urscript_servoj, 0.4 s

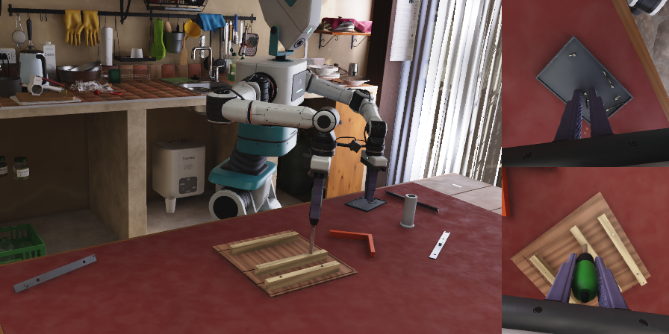R joints 91 93 -90 93 -90 92 -7, 350 -572 160, -2 -1 -100, 12 -99 1, 30. L joints 75 11 -94 84 -104 82 -76, 445 -1 29, 1 1 -100, -49 87 0, 12. Torso joints 349. Base. Camera 589 -1949 702, -29 91 -29, 95 31 5
servoj([1.5879, 1.6160, -1.5724, 1.6161, -1.5756, 1.6058, -0.1197]) # right
rq_move(195) # right
servoj([1.3141, 0.1852, -1.6381, 1.4609, -1.8086, 1.4345, -1.3221]) # left
rq_move(232) # left
set_torso([0.349])
set_base([0.000, 0.000, 0.0000])

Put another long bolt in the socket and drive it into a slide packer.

servoj([1.5823, 1.6170, -1.5796, 1.6148, -1.5753, 1.5924, -0.1218]) # right
rq_move(255) # right
servoj([1.3024, 0.1801, -1.6462, 1.4463, -1.8172, 1.4223, -1.3279]) # left
set_base([0.000, 0.000, 0.0001])
